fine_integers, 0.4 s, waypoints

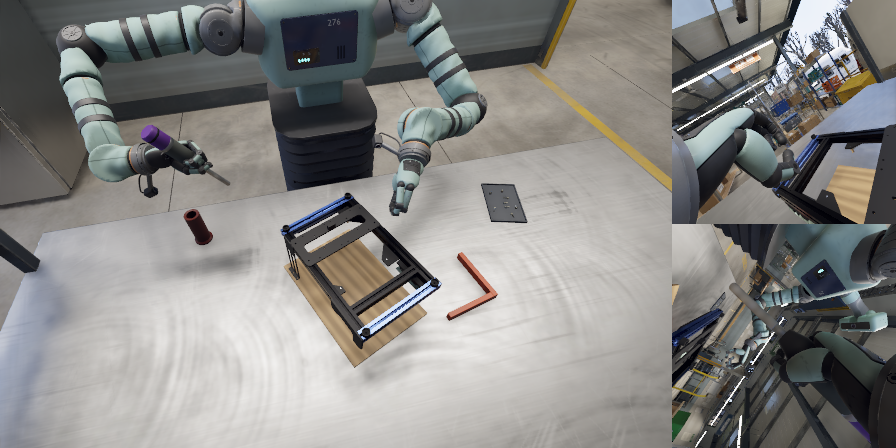R 417 -303 289, 73 68 -7, -65 72 25, 0, tips 31 55 86, 16 28 63, 5 28 62. L 581 47 233, 46 -40 -79, -81 18 -56, 3, tips 15 -28 90, 15 -51 91, 5 -36 62. Base. Camera 993 -133 744, -63 10 -77, 20 98 -4
41721,-30296,28906,-4136,16419,7590,0,3054,5468,8591,1601,2818,6295,464,2779,6221,58079,4692,23268,-16841,22988,-9434,318,1473,-2798,8986,1523,-5116,9104,492,-3635,6193,0,0,0

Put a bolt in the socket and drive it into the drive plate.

44651,-22173,27963,-273,16551,10259,0,2851,6364,7894,1645,3621,4099,482,3721,3942,52053,292,22082,-13303,22348,-13704,482,1453,-2705,9033,1489,-5251,9146,470,-3639,6220,0,-1,-2
